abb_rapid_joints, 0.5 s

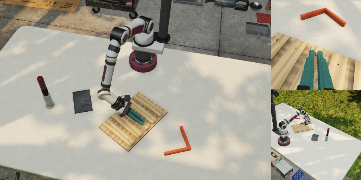R joints 14 60 91 46 73 16, 454 90 44, 12 80 -58, 99 -17 -3, 6. Camera 1216 227 1241, -62 -14 -77, -23 97 1
MoveAbsJ [13.9,59.9,90.7,45.7,73.2,15.6], vmax, fine, tool0;
g_MoveTo 6.2;

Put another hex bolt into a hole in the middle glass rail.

MoveAbsJ [13.9,60.5,90.4,45.9,73.0,15.4], vmax, fine, tool0;
g_MoveTo 0.0;
